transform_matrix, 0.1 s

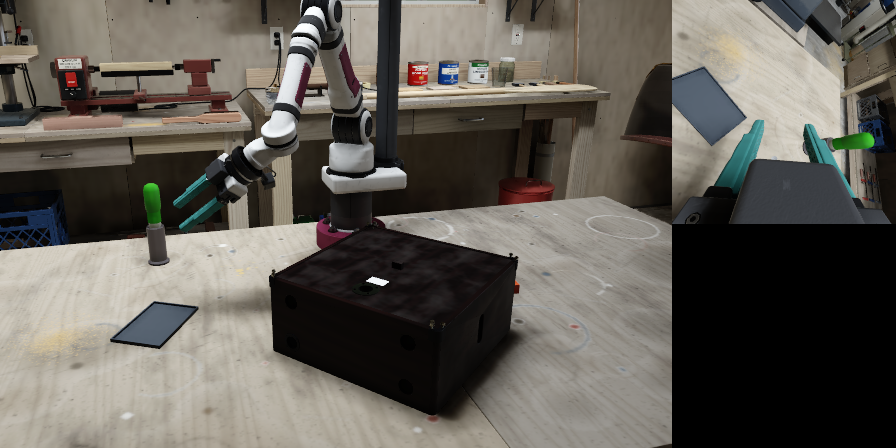R 215 -393 182, -29 -73 -62, -84 -12 53, 48. Camera 1333 -389 553, -91 24 -34, 26 97 0
matrix: 0.468 -0.836 -0.287 0.215 -0.671 -0.124 -0.731 -0.393 0.575 0.535 -0.619 0.182; gripper: 0.048

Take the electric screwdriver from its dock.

matrix: 0.197 -0.910 -0.365 0.162 -0.732 0.112 -0.672 -0.411 0.652 0.400 -0.644 0.170
